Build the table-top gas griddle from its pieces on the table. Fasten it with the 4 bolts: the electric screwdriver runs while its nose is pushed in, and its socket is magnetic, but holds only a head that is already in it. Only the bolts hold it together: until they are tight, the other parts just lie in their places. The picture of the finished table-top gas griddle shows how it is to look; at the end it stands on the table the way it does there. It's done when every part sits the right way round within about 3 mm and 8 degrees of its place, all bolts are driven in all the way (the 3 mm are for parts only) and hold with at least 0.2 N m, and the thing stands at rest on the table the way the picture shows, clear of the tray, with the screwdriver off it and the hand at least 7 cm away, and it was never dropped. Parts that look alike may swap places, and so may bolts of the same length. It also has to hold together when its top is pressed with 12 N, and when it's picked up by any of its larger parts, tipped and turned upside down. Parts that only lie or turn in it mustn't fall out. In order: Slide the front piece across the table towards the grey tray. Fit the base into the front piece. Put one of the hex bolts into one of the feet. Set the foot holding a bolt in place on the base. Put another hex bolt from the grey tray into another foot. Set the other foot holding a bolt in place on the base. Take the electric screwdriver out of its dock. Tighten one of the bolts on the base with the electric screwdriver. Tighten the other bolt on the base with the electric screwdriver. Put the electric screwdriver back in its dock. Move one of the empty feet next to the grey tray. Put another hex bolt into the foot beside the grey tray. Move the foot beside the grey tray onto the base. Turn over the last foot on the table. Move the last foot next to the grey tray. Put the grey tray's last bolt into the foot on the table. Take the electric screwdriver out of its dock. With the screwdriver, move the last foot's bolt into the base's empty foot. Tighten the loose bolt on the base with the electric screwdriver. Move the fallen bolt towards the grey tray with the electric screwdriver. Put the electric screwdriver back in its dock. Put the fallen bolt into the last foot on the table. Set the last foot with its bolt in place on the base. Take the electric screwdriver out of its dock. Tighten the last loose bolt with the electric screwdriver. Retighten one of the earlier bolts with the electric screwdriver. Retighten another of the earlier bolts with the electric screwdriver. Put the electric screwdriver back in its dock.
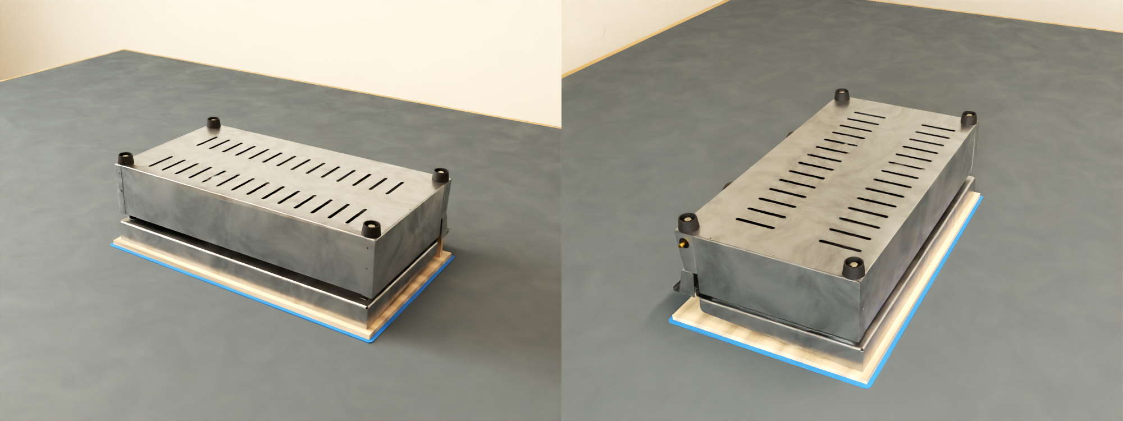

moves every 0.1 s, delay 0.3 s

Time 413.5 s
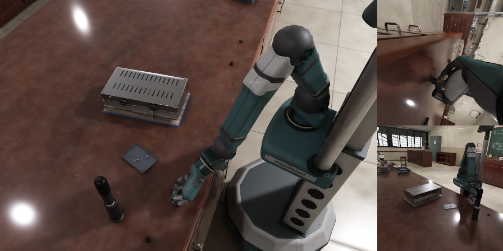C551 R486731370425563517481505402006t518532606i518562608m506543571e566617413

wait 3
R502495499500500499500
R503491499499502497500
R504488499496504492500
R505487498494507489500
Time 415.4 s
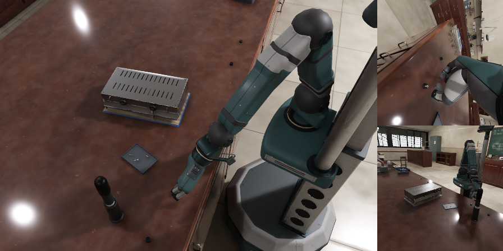C551 R492720368457588520457499410006t518532606i518562608m506543574e577610420

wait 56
Ri500501500
R498501501498504497500
R497503502495508495500t500498500
R495505504493511493500
R494506505493513492500i500501500
R494506506493514491500
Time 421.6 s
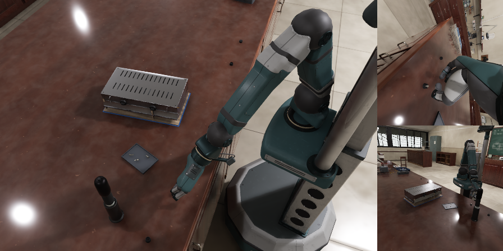C551 R492721369463591519450497413007t518531606i518563608m506543574e577611419

R494506506492514491500t500498501i500502500
R494506505492515492500
R493506505492515492500i499502500
R493506506493514492500
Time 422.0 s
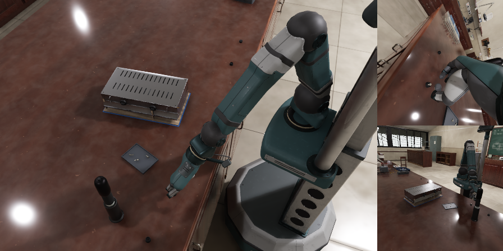C551 R490723371478597515433496425010t518529606i518565608m506543574e574612419

R494507506493514492500t499498500i499502500
R493506505493515493500i500501500
R493505505493514493500i500501500
R495505505494511495500t500499500
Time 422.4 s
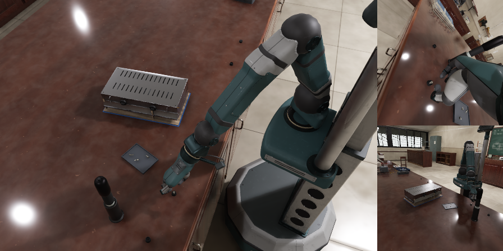C551 R488726372490599508421497439012t517528607i517566608m506543574e570614419

R497504503496508496500
R498501502498505498500
R499500501
hold
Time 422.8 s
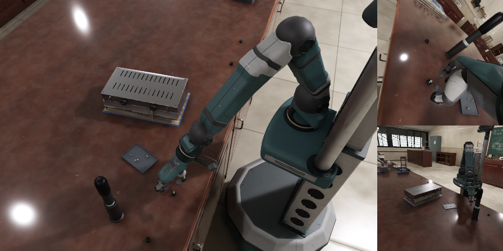C551 R486728373499600501411500454014t517526607i517567608m506543574e568615418

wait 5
R500499500500500500500
hold
R500500500
hold
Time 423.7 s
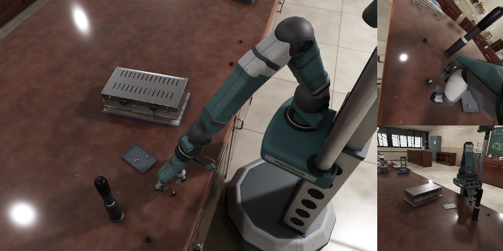C551 R486728373500600500411500455014t517526607i517567608m506543574e567615418

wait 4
R502503497500499500500
R504509492500498500500
R505513492500498500500
R503513494
R502511497
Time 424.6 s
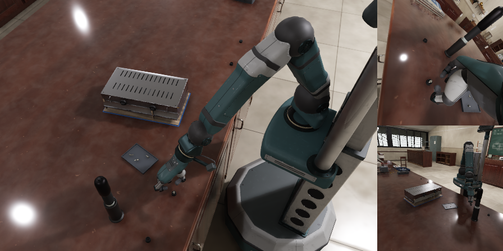C551 R486729373500600500411500454014t517526607i517567608m506543574e567616418

R501510499
R501507500
R500503500
hold
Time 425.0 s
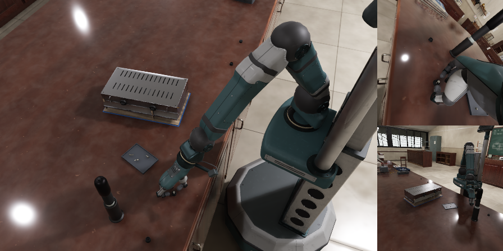C551 R488735370500600500412500453014t517526607i517567608m506543574e564617416

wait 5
R500501500
hold
hold
hold
hold
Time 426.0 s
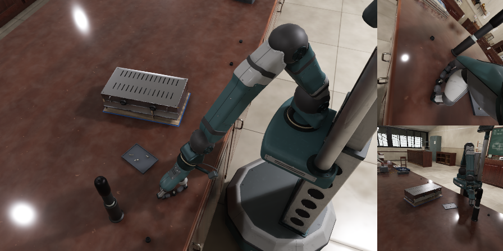C551 R488736370500600500412500453014t517526607i517567608m506543574e564618415

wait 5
Ri499501501
hold
hold
hold
Rt500504500i500497501
Rt501505500i501495500
Ri501495500
Ri501495500
Rt500502500i500495500
Ri500495500
Rt500503500i500498500
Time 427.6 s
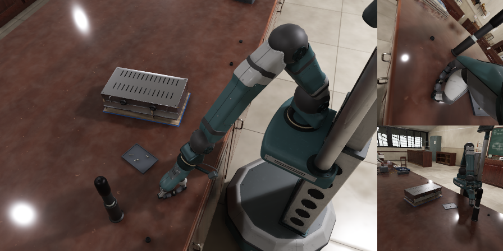C551 R488736370500600500412500453006t518531607i518561608m506543574e564618415

Rt500500499i500499499
Rm500500497
R500500500t500501499i500497499
Rm500500497
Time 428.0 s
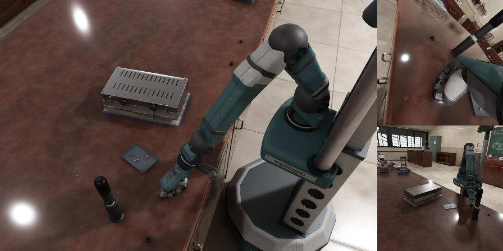C551 R488736370500600500412500453005t518532607i518560608m506543574e564618415

Rm500500497
hold
hold
Rm500501499
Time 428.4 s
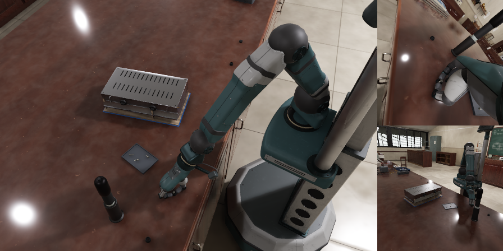C551 R488736370500600500412500453004t518532607i518559608m506543570e564618415

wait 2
R500497500
R500495500
R500494500
R500493500m500499501
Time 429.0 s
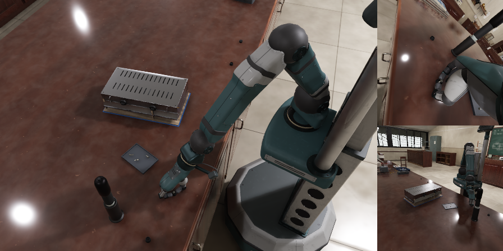C551 R488735370500600500412500453005t518532607i518559608m506544568e564618415

R500490500
R499487502
R496486505500501500500t500500499
R492486511500503500500
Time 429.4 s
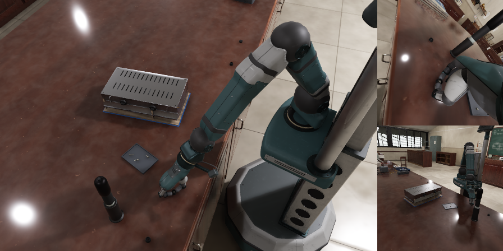C551 R488731370500600500412500453004t518532607i518559608m506543569e566616416

R487489518500504500500m500500501
R483492523500505500500
R481494526500506500500i500498499
R481495527500507500500t500501500
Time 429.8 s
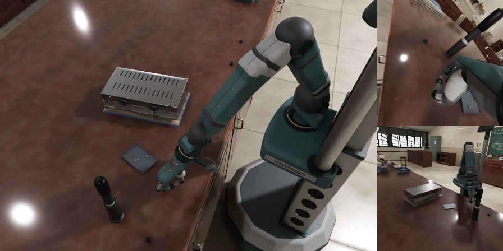C551 R484726376500600500410500457005t518532606i518559608m506543569e567615419

R482494527500506500500
R482493527500506500500
R482492527500506500500
R482493527500506500500
